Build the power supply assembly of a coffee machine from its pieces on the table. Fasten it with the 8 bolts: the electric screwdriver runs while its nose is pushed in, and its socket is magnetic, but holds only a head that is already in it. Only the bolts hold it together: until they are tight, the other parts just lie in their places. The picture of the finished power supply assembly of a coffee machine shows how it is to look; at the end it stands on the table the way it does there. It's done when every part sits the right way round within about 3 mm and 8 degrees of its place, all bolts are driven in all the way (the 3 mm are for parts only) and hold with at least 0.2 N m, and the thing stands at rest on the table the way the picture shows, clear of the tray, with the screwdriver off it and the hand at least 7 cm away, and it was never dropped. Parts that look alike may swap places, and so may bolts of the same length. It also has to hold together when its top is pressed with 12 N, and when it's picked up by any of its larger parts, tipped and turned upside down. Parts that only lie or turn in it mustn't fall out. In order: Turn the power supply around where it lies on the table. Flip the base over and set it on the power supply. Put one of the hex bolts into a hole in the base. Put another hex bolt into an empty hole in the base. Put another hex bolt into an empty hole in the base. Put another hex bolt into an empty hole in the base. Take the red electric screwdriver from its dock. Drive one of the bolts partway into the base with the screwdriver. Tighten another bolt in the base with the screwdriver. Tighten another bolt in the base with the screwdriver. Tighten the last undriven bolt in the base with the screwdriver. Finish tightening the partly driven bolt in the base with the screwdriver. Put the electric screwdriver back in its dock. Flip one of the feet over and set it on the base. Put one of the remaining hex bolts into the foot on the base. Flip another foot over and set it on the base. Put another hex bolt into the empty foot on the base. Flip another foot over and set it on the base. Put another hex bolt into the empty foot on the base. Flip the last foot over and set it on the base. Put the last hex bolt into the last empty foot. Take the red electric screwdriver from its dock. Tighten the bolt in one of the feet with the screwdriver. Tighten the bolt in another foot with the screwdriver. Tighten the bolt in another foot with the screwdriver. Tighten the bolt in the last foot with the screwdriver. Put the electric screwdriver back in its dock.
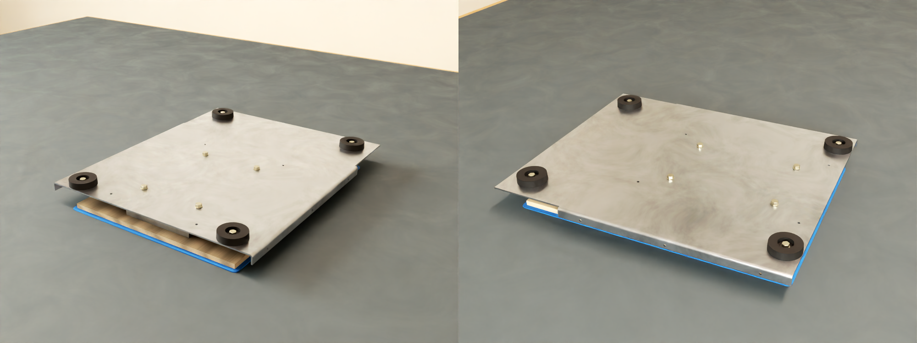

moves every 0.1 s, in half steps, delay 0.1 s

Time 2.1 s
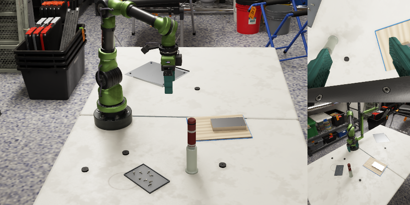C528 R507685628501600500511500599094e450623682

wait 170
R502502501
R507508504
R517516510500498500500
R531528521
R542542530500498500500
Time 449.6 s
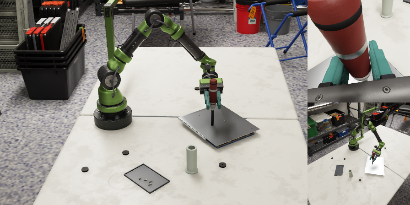C528 R551722652501544410400500498034e494643703

hold
hold
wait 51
R500502500
R500496500
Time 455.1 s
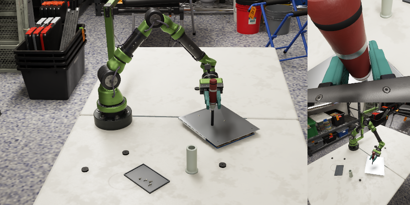C528 R551722652501544410400500499034e494643703

R500486500
R498476501
R496466493
R494468479500504500500
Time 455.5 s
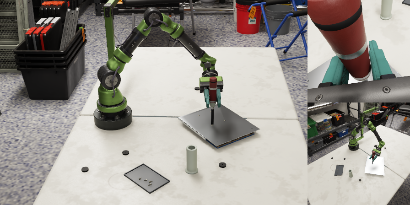C528 R550719652501544410400500499034e492642703

R488470458500508500500
R482472434500510500500
R475472418500512500500
R471468411500512500500
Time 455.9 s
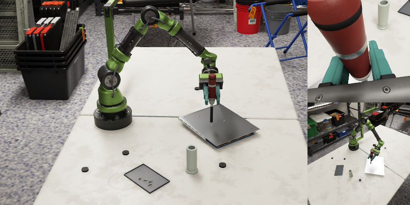C528 R548713643496544410400500504034e490639699

R468462409500514500500
R469458411500514500500
R467460412500512500500
R465462412500512500500
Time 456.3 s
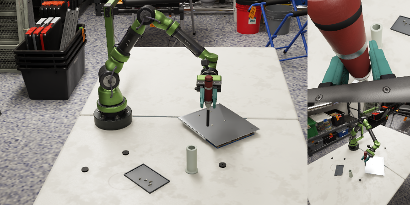C528 R541705622487544411401500515034e487636692

R462464415500514500500
R456470417498514501500
R454478417498512499500
R452488418499512498500
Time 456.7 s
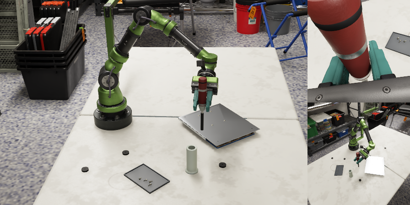C528 R532697603478544413403500525034e485635686

R454496426500512500500
R462502440500510500500
R476514459500506500500
R488534478500504500500
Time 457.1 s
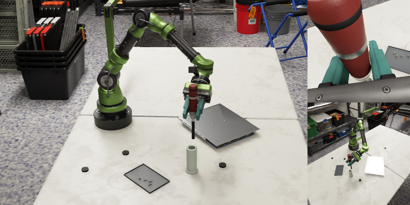C528 R522696587470544415406500533034e485636679

R496548493
R498556499
R500558500
R500556500
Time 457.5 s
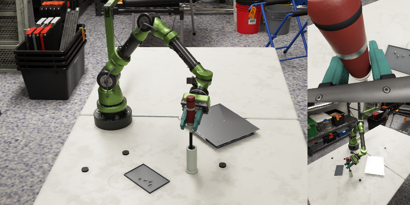C528 R520706584469544416406500535034e490639677

R500556500
R500558500
R502550501
R502538501
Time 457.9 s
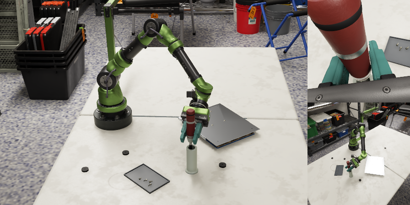C528 R520719584469544416406500535034e496645675

R502526499
R502514499
R502510499
R500508500
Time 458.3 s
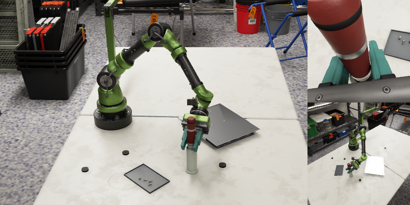C528 R521726584469544416406500535034e499648674

R500506500
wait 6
R499502498500500500526
hold
hold
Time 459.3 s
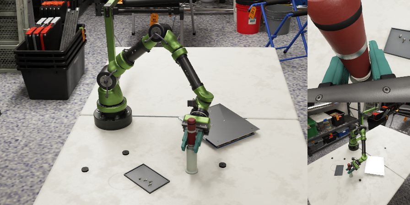C528 R521727584469544416406500535034e500649674

hold
hold
hold
hold
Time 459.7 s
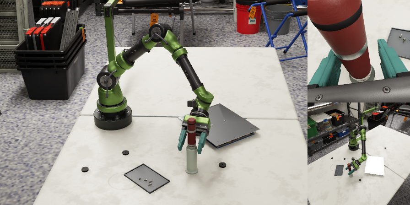C528 R521727584469544416406500535060e500649674

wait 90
R502496508
R505492519
R515482537
R524470556e484480525
